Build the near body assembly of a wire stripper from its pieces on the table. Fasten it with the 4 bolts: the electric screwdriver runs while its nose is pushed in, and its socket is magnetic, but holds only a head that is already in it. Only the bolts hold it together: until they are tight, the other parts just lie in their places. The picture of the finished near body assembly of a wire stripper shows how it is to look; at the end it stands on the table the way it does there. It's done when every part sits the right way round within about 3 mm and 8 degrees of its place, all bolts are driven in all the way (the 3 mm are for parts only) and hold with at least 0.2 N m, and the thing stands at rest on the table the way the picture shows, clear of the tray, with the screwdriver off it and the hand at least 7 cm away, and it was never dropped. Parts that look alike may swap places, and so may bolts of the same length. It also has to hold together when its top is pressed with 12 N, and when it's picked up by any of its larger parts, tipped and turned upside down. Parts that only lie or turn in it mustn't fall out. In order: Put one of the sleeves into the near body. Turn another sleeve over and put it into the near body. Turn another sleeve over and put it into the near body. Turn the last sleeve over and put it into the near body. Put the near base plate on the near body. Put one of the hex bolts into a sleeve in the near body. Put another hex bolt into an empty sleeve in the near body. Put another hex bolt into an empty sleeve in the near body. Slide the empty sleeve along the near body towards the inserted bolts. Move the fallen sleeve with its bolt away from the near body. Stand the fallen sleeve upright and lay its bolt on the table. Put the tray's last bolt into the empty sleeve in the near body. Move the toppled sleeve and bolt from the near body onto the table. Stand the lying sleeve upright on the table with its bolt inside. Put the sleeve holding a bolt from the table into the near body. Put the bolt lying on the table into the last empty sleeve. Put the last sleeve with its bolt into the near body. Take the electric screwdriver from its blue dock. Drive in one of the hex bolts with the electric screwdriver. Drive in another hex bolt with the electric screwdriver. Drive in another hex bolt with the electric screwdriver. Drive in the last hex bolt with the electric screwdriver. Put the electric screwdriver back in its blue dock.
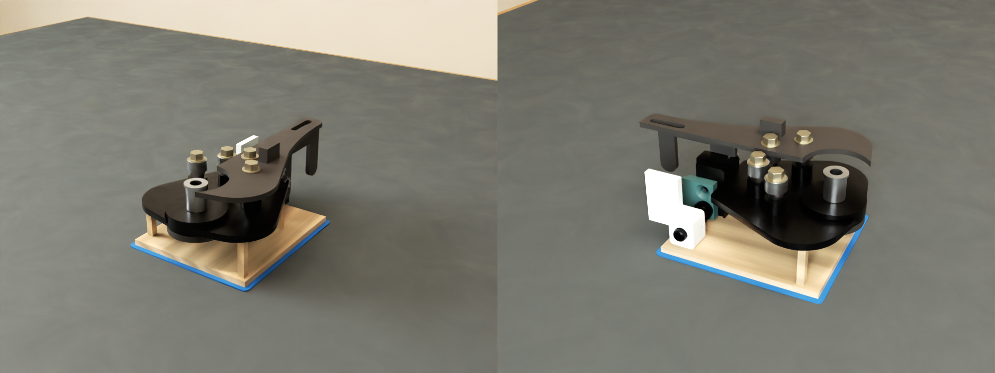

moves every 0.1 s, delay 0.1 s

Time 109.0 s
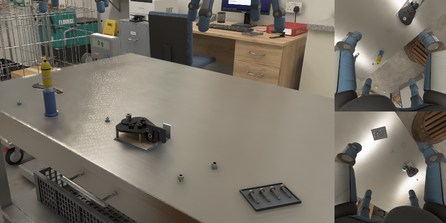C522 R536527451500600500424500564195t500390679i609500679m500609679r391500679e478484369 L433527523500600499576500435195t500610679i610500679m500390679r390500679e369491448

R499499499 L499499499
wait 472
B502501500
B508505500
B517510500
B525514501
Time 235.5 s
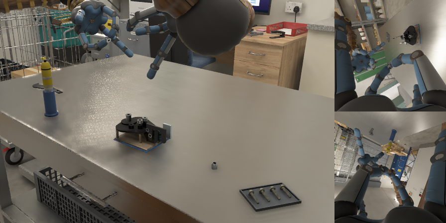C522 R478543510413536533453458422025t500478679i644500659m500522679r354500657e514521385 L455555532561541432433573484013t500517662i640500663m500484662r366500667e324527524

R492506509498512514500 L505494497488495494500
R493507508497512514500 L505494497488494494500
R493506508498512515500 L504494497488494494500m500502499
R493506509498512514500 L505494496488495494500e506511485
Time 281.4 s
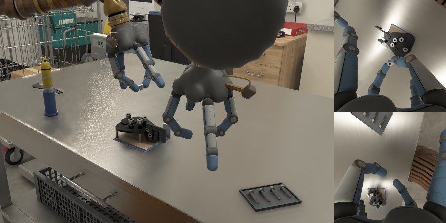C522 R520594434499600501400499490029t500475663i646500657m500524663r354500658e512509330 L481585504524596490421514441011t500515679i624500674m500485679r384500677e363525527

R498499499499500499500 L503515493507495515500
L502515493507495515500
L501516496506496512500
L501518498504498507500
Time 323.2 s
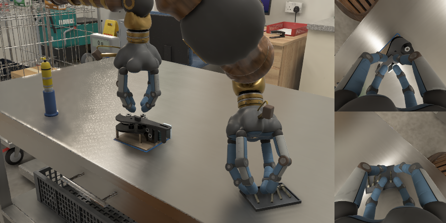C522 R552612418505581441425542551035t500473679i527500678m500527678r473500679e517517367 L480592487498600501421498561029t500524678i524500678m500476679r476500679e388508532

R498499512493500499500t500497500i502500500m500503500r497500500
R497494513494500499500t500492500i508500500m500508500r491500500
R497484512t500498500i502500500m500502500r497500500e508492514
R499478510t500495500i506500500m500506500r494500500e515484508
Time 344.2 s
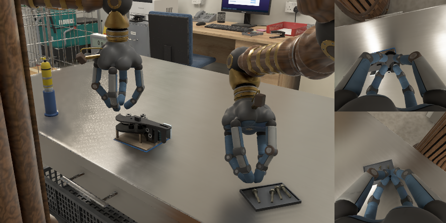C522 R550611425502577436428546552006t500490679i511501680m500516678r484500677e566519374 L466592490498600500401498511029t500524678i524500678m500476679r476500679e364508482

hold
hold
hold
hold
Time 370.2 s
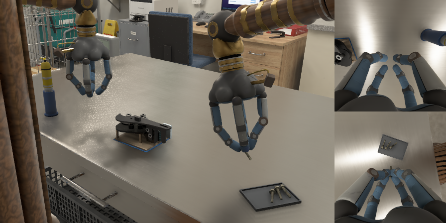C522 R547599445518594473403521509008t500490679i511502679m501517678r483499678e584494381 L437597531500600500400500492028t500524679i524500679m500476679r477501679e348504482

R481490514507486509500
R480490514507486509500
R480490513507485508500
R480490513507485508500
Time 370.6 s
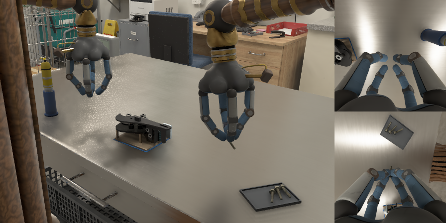C522 R538596452510598486401509488008t500490679i511502679m501517678r483499678e586491380 L437597531500600500400500492028t500524679i524500679m500476679r477501679e348504482

R481490513507486509500
R481490513507486509500
R482491514507485509500
R482491515507485509500
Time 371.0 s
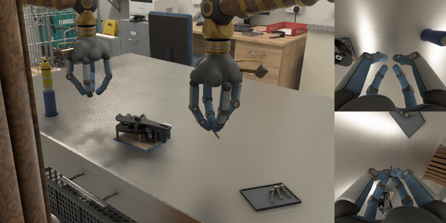C522 R529592458499600496406498466008t500490679i511502679m501517678r483499678e587488380 L437597531500600500400500492028t500524679i524500679m500476679r477501679e348504482

R482490516507485509500
R480489516507486509500
R480489515507486508500
R480491515507485509500
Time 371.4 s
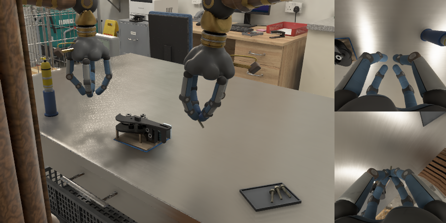C522 R521588466486599504417491446008t500490679i511502679m501517678r483499678e588486381 L437597531500600500400500492028t500524679i524500679m500476679r477501679e348504482

R480493516506485509500
R480494516505486509500
R479495516502486510500
R479497516499485511500
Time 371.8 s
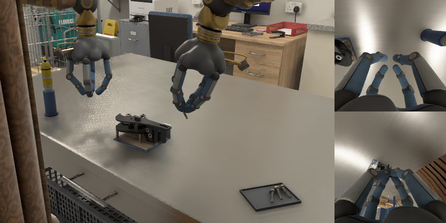C522 R511585473471596505433483428008t500490679i511502679m501517678r483499678e587486387 L437596531500600500400500492028t500524679i524500679m500476679r477501679e348504482

R479498518498485511500
R480499518498485510500
R480500517498485510500
R480500517497485510500
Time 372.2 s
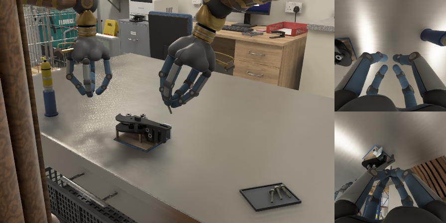C522 R502585480457590493455471415008t500490679i511502679m501517678r483499678e583489400 L437597531500600500400500492028t500524679i524500679m500476679r477501679e348504482

R480499516497485510500
R479499516498485510500
R479500516498485510500
R480500515497486510500
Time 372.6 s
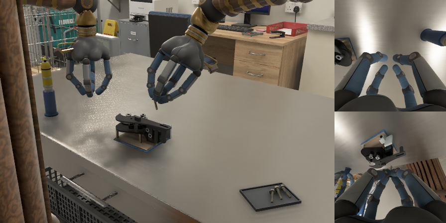C522 R493585487447581477481462409008t500490679i511502679m501517678r483499678e575494415 L437597531500600500400500492028t500524679i524500679m500476679r477501679e347504482

R482502514497486510500
R484507512498486509500
R487513510499490506500
R490518506500495503500e480509521
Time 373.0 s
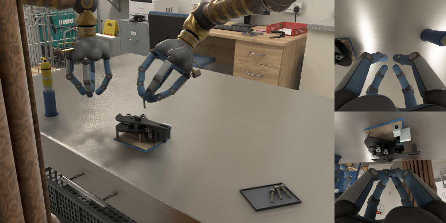C522 R486588492442573463505457410008t500490679i511502679m501517678r483499678e564500428 L437597531500600500400500492028t500524679i524500679m500476679r477501679e347504482

R494519503
R497516499
R498508498
R499502499
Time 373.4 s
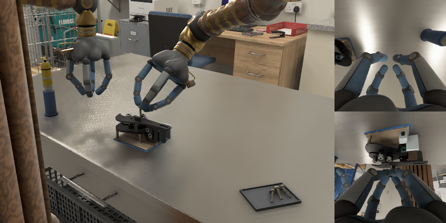C522 R485595493442572462506457410008t500490679i511502679m501517678r483499678e560502430 L437596531500600500400500492028t500524679i524500679m500476679r477501679e347504482

hold
hold
hold
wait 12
R499500500499500502500
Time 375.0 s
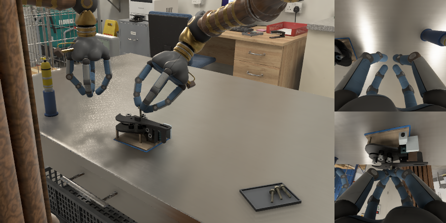C522 R485595493442572462506458410008t500490679i511502679m501517678r483499678e560502430 L437597531500600500400500492028t500524679i524500679m500476679r477501679e347504482

R498501501498500504500
R497501501499500504500
hold
hold
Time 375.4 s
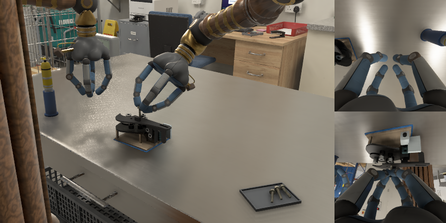C522 R484595494439569461508456410008t500490679i511502679m501517678r483499678e558504430 L437597531500600500400500492028t500524679i524500679m500476679r477501679e347504482

hold
hold
hold
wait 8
R500499500
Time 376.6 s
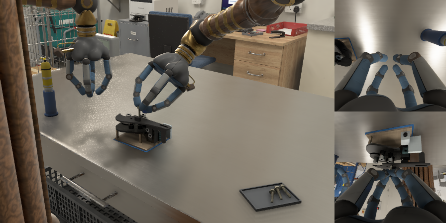C522 R484595494439569461508457410008t500490679i511502679m501517678r483499678e559504430 L437597531500600500400500492028t500524679i524500679m500476679r477501679e347504482

hold
hold
hold
hold
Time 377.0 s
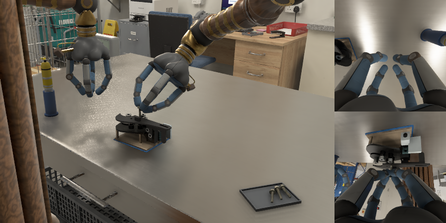C522 R484595494439569461508457410008t500490679i511502679m501517678r483499678e558504430 L437597531500600500400500492028t500524679i524500679m500476679r477501679e347504482

hold
hold
R499498499
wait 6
R499500499
R500501499
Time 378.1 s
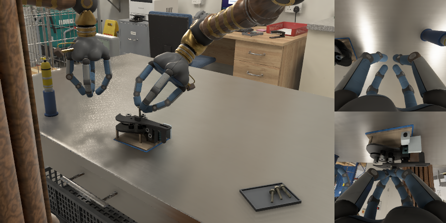C522 R484595494439569461508457410008t500490679i511502679m501517678r483499678e558504430 L437597531500600500400500492028t500524679i524500679m500476679r477501679e347504482

R500502499
R499502499
hold
hold
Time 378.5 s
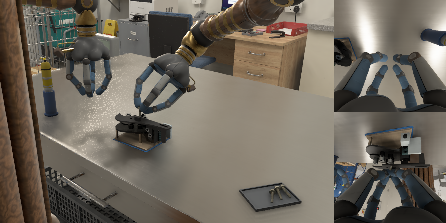C522 R484596494439569461508456410008t500490679i511502679m501518678r483499678e558505431 L437596531500600500400500492028t500524679i524500679m500476679r477501679e347504482

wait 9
R499499499
R498496499
R498496499
Rm499497499
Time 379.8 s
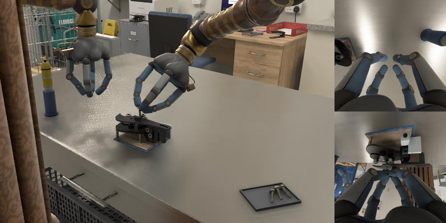C522 R484595494439569461508457410008t500490679i511502679m501518678r483499678e558504430 L437597531500600500400500492028t500524679i524500679m500476679r477501679e347504482

R499498499
hold
hold
hold
hold
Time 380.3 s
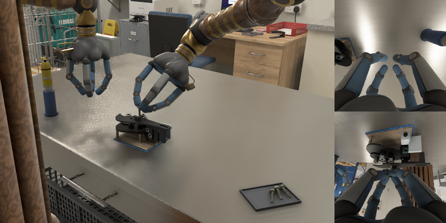C522 R484595494439569461508457410008t500490679i511502679m501518678r483499678e558504430 L437597531500600500400500492028t500524679i524500679m500476679r477501679e347504482

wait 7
R500500499
hold
hold
hold
hold
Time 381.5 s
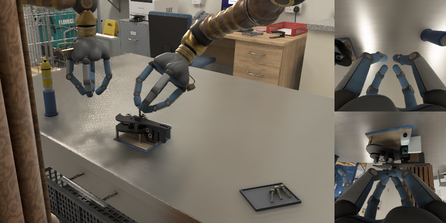C522 R484595494439569461508457410008t500490679i511502679m501518678r483499678e558504430 L437597531500600500400500492028t500524679i524500679m500476679r477501679e347504482

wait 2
R499501499
R499502499
R499502499
R499501499
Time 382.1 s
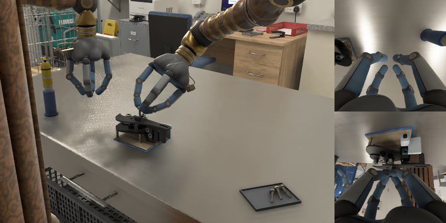C522 R484596494439569461508456410008t500490679i511502679m501518678r483499678e558505430 L437597531500600500400500492028t500524679i524500679m500476679r477501679e347504482

hold
hold
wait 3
R498500499
R498501499
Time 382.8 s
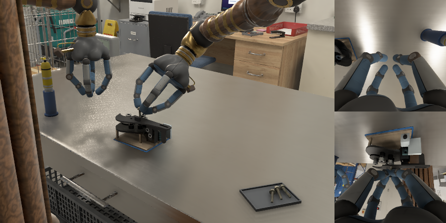C522 R484597494439569461508457410008t500490679i511502679m501518678r483499678e558505430 L437597531500600500400500492028t500524679i524500679m500476679r477501679e347504482

R499502498
R499502498
R499502498
R499500499e497498507
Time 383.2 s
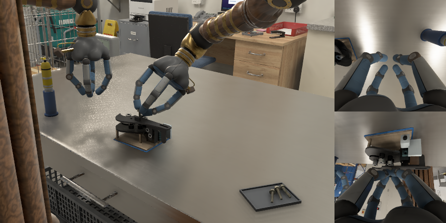C522 R484598494439569461508457410008t500490679i511502679m501518678r483499678e557506430 L437597531500600500400500492028t500524679i524500679m500476679r477501679e347504482

hold
hold
hold
Rt500501499i497498498m499498499r502501499
R500500500t500496500i503498499m499500500r499501500
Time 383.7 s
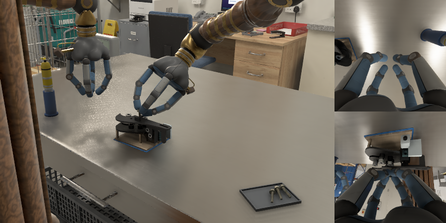C522 R484598494439569461508456410008t500490679i511502679m501518678r483499678e557505431 L437597531500600500400500492028t500524679i524500679m500476679r477501679e347504482

Rt500490500i509498499m499503500r496501500
Rt500489501i510499500m499504501r495501501
Rm499504500r496501500
Rt500497500
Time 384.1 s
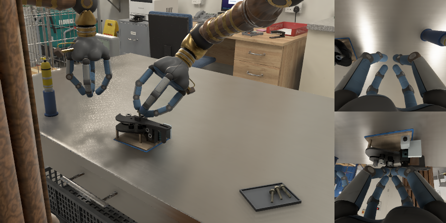C522 R484598494439569461508456410021t500480679i518500678m500520679r479500679e557505431 L437597531500600500400500492028t500524679i524500679m500476679r477501679e347504482

R500496499i502500500m500501500
R500491499
R501486499t500497500i503500500m500502500r497500500
R503481500i503500500
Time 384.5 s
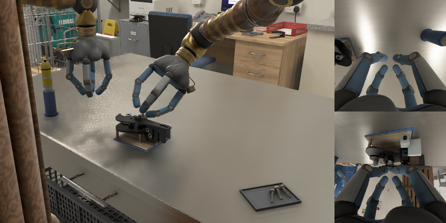C522 R484596494439569461508457410024t500479679i521500679m500522679r478500679e559504430 L437597531500600500400500492028t500524679i524500679m500476679r477501679e347504482

R505478501t500495500i506500500m500505500r495500500
R505477502t500496500i504500500e506489505
R504483501
R501491500
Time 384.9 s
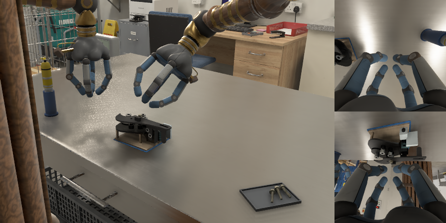C522 R487587495439569461508457410033t500473679i526500679m500526679r473500678e563500430 L437597531500600500400500492028t500524679i524500679m500476679r477501679e347504482

hold
hold
hold
hold
hold
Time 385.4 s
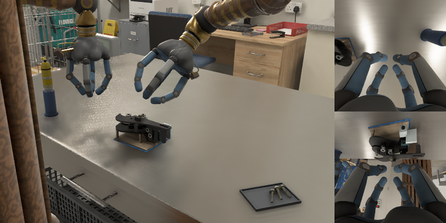C522 R487586495439569461508457410035t500473679i527500679m500527679r473500679e563500430 L437597531500600500400500492028t500524679i524500679m500476679r477501679e347504482

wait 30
R502499497500502499500t500504500i496500500m500496500r504500500
R508500491500508496500t500505500i495500500m500495500r509500500
R513501486501513493500t500505500i495500500m500495500r504500500
R516500484502515491500t500505500i495500500m500495500r505500500e522494467
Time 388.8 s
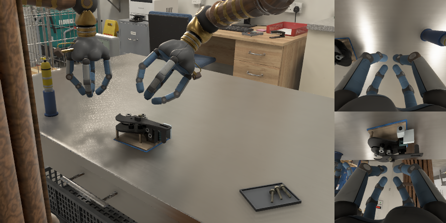C522 R490587493439571466499456410028t500477679i523500679m500524679r477500679e568499422 L437597531500600500400500492028t500524679i524500679m500476679r477501679e347504482

R516499484501516491500t500505500i495500500m500495500r504500500
R516500483501516492500t500504498i494500497m500494497r506500497
R514501483501516492500t500511494i482500491m500483491r518500491e518492467
R514500483501516491500t500517490i474500484m500474484r527500484
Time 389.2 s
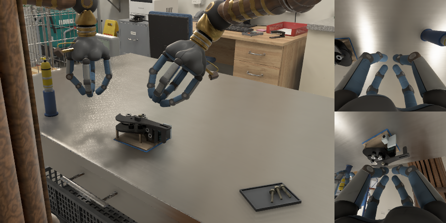C522 R497587487442580483472461413016t500482678i517500678m500517678r483500677e578496406 L437597531500600500400500492028t500524679i524500679m500476679r477501679e347504482

R514500484501516491500t500515491i478500486
R514500484501516492500t500510494i484500490m500484490r516500490
R515500483501516492500t500508496i487500492m500486492r513501492
R516501483501516492500t500507496i489501493m500488493r511501493
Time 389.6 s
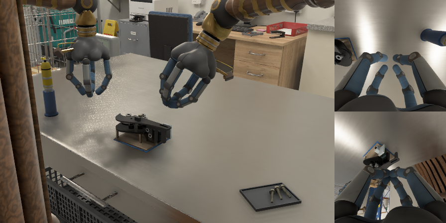C522 R504588481451587498446468422003t500488675i509499674m500510674r491499674e584492392 L437597531500600500400500492028t500524679i524500679m500476679r477501679e347504482

R516502483501515491500t500506497i490501494m500490494r510501494e508492475
R515502482501515491500t500495504i508501505m500507505r492501505
R514502483501516491500
R514502484500516492500
